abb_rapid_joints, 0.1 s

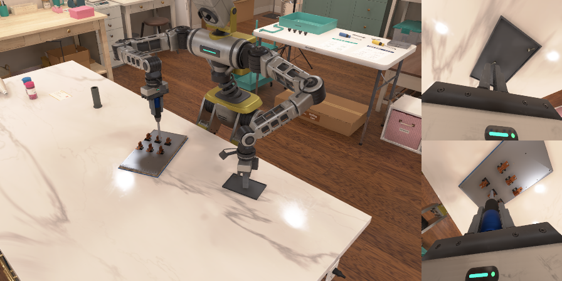R joints 84 30 -84 113 -94 93 -5, 375 -69 938, 0 2 -100, 100 -5 0, 31. L joints 78 78 -106 105 -104 65 -30, 362 413 791, 0 6 -100, -88 -48 -3, 8. Torso joints 397. Base. Camera 1246 1035 1683, -62 -56 -54, -67 74 0
T_ROB_R: MoveAbsJ [83.8,30.5,-83.9,113.0,-93.7,93.4,-4.9], vmax, fine, tool0;
T_ROB_R: g_MoveTo 31.0;
T_ROB_L: MoveAbsJ [78.4,78.2,-106.4,104.9,-103.8,65.5,-30.3], vmax, fine, tool0;
T_ROB_L: g_MoveTo 8.0;
Set_torso [397.2];
Set_base [0.0,0.0,0.0];

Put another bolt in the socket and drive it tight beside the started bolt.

T_ROB_R: MoveAbsJ [83.8,30.1,-84.0,112.5,-93.7,93.4,-5.0], vmax, fine, tool0;
T_ROB_R: g_MoveTo 0.0;
T_ROB_L: MoveAbsJ [78.1,78.1,-106.2,105.1,-105.1,65.8,-47.5], vmax, fine, tool0;
T_ROB_L: g_MoveTo 9.0;
Set_base [0.0,-0.1,0.0];
